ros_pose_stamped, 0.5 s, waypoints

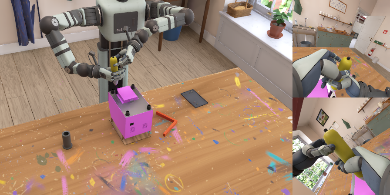R 527 -146 326, 2 99 11, 100 -2 0, 0, tips 12 46 97, 18 40 104, 4 34 101, -9 36 100. L 527 -193 378, -2 -91 -42, -100 2 0, 16, tips 13 -20 104, 13 -59 105, 6 -38 52, -8 -36 47. Base. Camera 1753 -579 1218, -71 32 -63, 37 93 7
right_pose: {position: {x: 0.5271, y: -0.1457, z: 0.3258}, orientation: {x: -0.474, y: -0.468, z: -0.532, w: 0.523}}
right_gripper: {position: 0.0000}
right_thumb: {thumb_x: 0.0118, thumb_y: 0.0461, thumb_z: 0.0974}
right_index: {index_x: 0.0176, index_y: 0.0395, index_z: 0.1037}
right_middle: {middle_x: 0.0040, middle_y: 0.0339, middle_z: 0.1011}
right_ring: {ring_x: -0.0095, ring_y: 0.0359, ring_z: 0.1001}
left_pose: {position: {x: 0.5265, y: -0.1930, z: 0.3775}, orientation: {x: 0.589, y: -0.603, z: 0.377, w: 0.385}}
left_gripper: {position: 0.0159}
left_thumb: {thumb_x: 0.0128, thumb_y: -0.0200, thumb_z: 0.1041}
left_index: {index_x: 0.0125, index_y: -0.0591, index_z: 0.1049}
left_middle: {middle_x: 0.0057, middle_y: -0.0380, middle_z: 0.0524}
left_ring: {ring_x: -0.0084, ring_y: -0.0361, ring_z: 0.0468}
base: {forward: 0.0000, left: 0.0000, turn_left: 0.000}

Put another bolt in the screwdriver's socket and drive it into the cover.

right_pose: {position: {x: 0.5277, y: -0.1465, z: 0.3279}, orientation: {x: -0.474, y: -0.464, z: -0.533, w: 0.525}}
right_gripper: {position: 0.0004}
right_thumb: {thumb_x: 0.0178, thumb_y: 0.0641, thumb_z: 0.0864}
right_index: {index_x: 0.0157, index_y: 0.0220, index_z: 0.0939}
right_middle: {middle_x: 0.0046, middle_y: 0.0316, middle_z: 0.0996}
right_ring: {ring_x: -0.0092, ring_y: 0.0344, ring_z: 0.0994}
left_pose: {position: {x: 0.5269, y: -0.1927, z: 0.3817}, orientation: {x: 0.589, y: -0.602, z: 0.377, w: 0.385}}
left_gripper: {position: 0.0030}
left_thumb: {thumb_x: 0.0128, thumb_y: -0.0189, thumb_z: 0.1041}
left_index: {index_x: 0.0120, index_y: -0.0591, index_z: 0.1050}
left_middle: {middle_x: 0.0057, middle_y: -0.0375, middle_z: 0.0528}
left_ring: {ring_x: -0.0084, ring_y: -0.0359, ring_z: 0.0470}
base: {forward: 0.0000, left: 0.0001, turn_left: 0.000}
